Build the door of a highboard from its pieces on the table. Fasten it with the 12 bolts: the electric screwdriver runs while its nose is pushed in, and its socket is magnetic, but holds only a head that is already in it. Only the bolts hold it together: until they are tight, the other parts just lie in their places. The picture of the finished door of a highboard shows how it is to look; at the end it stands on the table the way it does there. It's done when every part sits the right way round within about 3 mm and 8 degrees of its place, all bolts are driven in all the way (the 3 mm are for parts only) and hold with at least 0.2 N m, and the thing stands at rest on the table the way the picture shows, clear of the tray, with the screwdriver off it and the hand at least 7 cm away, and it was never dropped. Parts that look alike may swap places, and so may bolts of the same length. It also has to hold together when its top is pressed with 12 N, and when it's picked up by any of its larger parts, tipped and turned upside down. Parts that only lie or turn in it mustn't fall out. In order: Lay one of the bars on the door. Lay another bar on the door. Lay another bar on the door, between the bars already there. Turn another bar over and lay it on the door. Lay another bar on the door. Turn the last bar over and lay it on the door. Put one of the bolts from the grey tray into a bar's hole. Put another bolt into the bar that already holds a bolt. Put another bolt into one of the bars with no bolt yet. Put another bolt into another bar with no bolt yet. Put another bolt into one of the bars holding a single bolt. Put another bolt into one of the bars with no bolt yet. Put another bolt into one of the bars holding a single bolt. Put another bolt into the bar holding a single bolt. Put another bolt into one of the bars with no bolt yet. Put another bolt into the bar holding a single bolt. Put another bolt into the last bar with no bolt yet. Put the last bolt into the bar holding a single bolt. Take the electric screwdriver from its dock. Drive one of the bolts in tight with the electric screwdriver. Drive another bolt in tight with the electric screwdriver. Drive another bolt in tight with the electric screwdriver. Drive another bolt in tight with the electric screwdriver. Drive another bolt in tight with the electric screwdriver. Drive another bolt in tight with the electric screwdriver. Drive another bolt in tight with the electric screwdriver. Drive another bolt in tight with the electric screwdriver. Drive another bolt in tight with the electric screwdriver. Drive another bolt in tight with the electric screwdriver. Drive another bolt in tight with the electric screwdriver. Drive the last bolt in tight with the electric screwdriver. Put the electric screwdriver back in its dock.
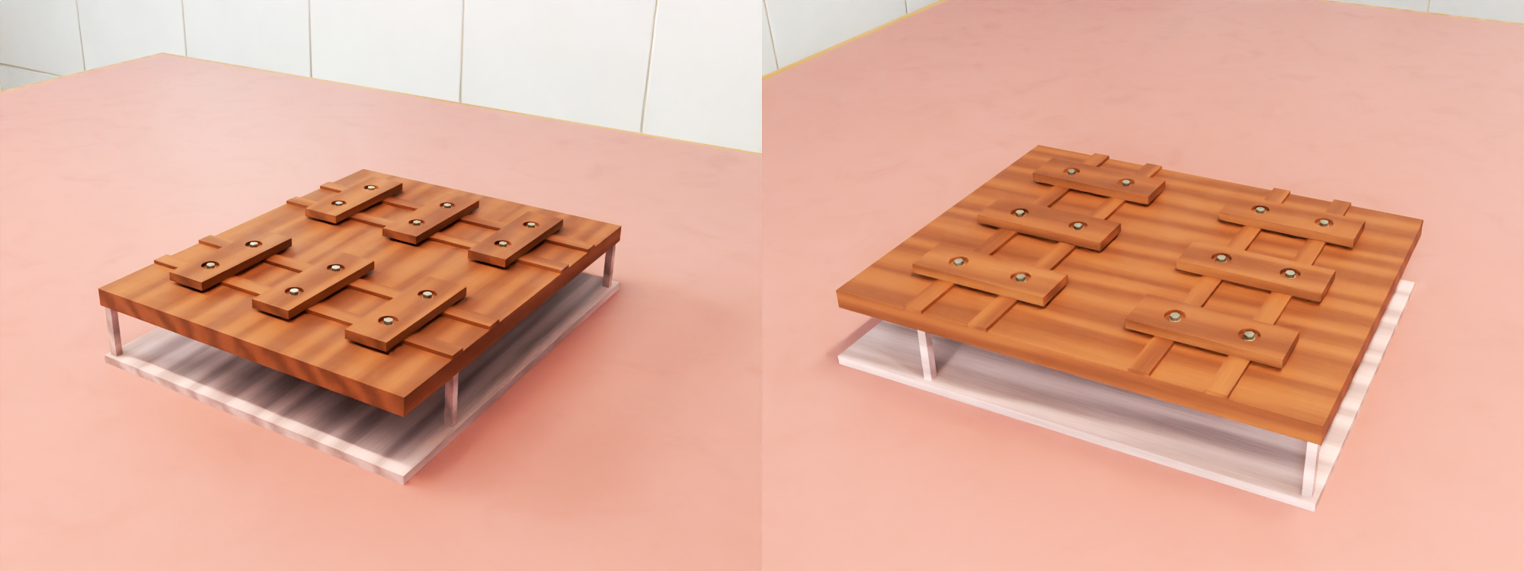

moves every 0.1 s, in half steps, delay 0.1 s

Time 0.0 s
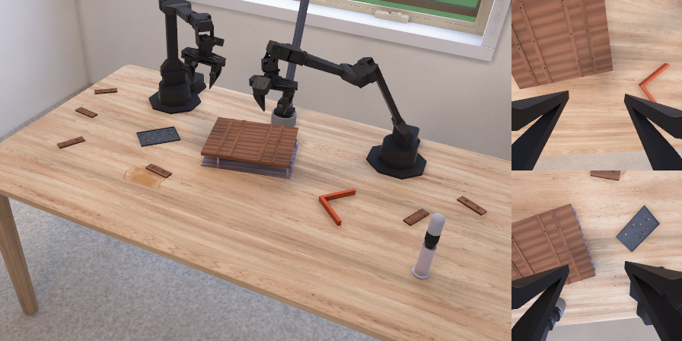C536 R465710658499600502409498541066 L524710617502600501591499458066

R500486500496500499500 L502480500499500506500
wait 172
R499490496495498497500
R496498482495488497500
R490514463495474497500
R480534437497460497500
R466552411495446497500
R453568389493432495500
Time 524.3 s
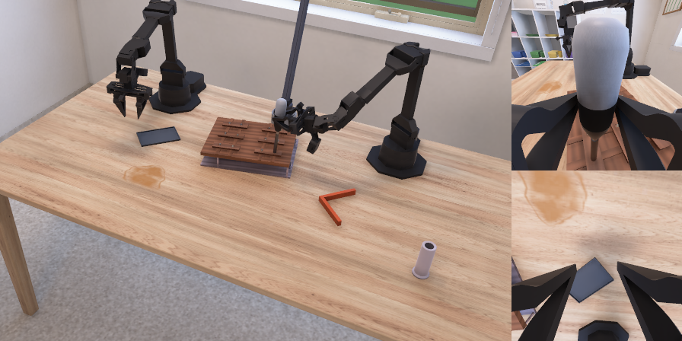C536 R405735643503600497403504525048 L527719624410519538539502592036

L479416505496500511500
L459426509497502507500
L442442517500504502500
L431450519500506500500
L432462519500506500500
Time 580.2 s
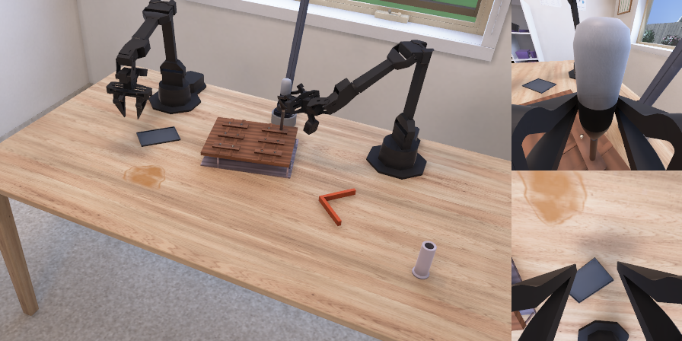C536 R405735643503600497403504525048 L532719662427520566567499574036

L507518503
hold
L505518503
hold
hold
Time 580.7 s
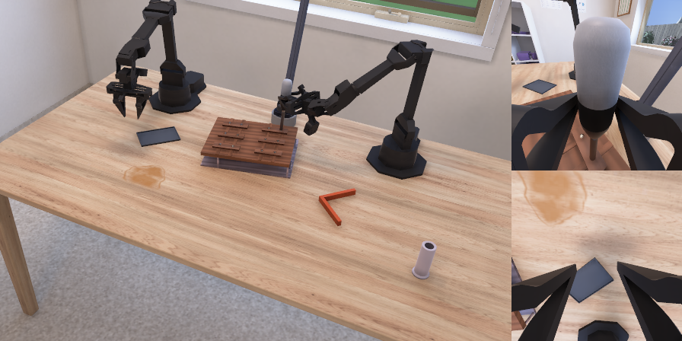C536 R405735643503600497403504525048 L533719661427518566567499575036

L505518505
hold
hold
L505518503
hold
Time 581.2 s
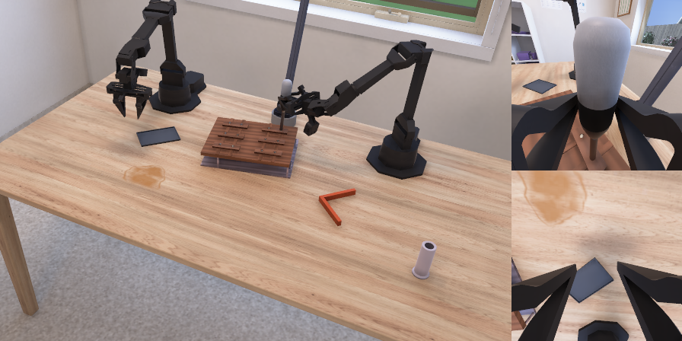C536 R405735643503600497403504525048 L533719661427518565566499575036

hold
hold
L505518503
L505520505
hold
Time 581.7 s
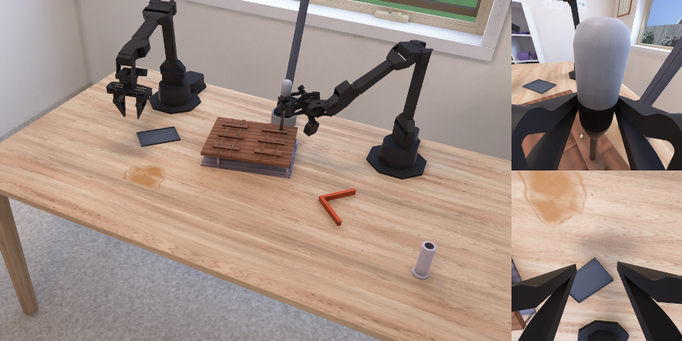C536 R405735643503600497403504525048 L533720661427518566567499575036

L505520505
hold
hold
hold
hold
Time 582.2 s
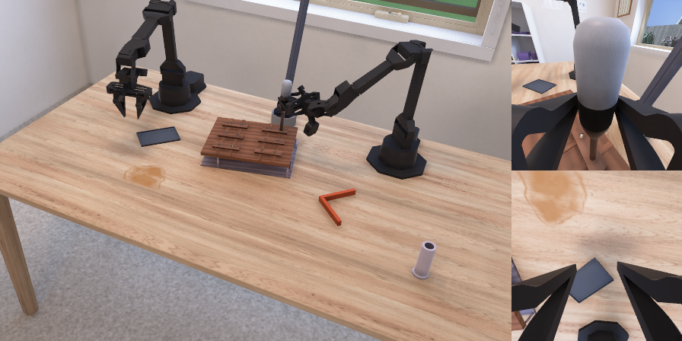C536 R405735643503600497403504525048 L533720661427518566566499575036

hold
hold
L505520505
hold
hold
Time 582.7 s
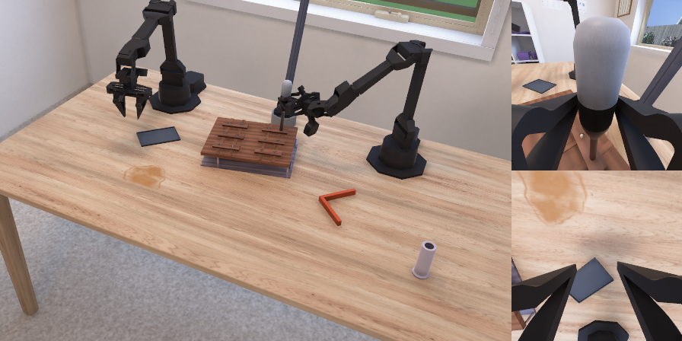C536 R405735643503600497403504525048 L533720661427518566566499575036

hold
hold
hold
hold
hold
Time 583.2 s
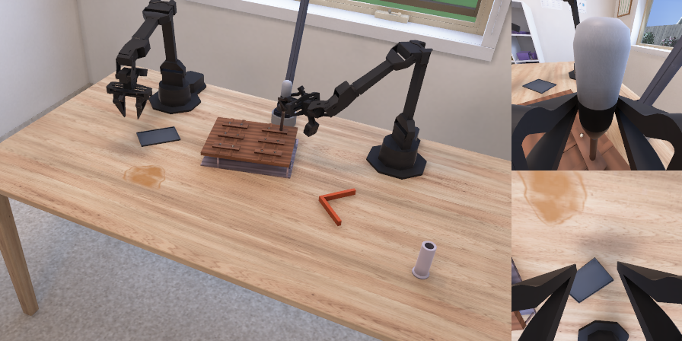C536 R405735643503600497403504525048 L533720661427518566567499575036

hold
hold
hold
hold
hold
